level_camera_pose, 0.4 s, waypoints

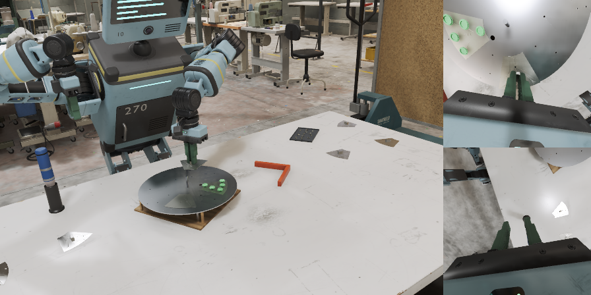R -477 359 1171, 3 100 1, 53 0 -85, 31. L -130 544 1187, 0 100 -1, -86 1 51, 7. Base. Camera 645, -2 39 92, 100 6 0
R381590543503600501553500415031 L468636547500600499414501551007 B500500500

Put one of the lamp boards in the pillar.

R380589543502600501553500415034 L467637547499600498414500551000
